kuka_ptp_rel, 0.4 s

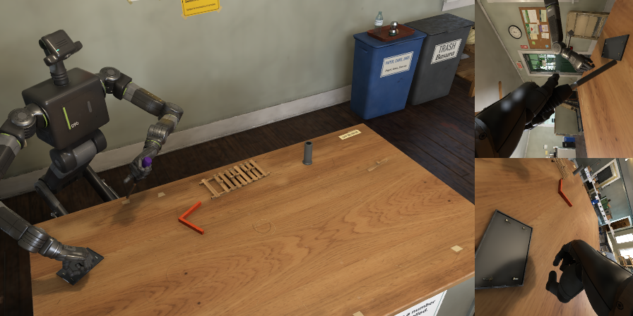R joints 62 63 -70 69 111 -51 -82, 545 -436 817, 25 -15 -96, 41 91 -4, 3, tips 18 34 107, 18 60 108, 6 43 74, -10 40 66, -21 39 59. L joints 66 17 -59 86 -104 33 113, 583 -118 1023, 71 -44 -55, 29 89 -34, 0, tips 64 -97 79, 21 -29 72, 5 -27 62, -11 -25 57, -29 -45 74. Torso joints 279. Base. Camera 1587 -850 2001, -49 63 -59, 81 59 -5

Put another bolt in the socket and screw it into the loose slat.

R: PTP_REL {A1 2.66, A2 -3.55, A3 1.34, A4 -4.65, A5 2.26, A6 -15.09, A7 -12.14}
R: GRIP(3.0)
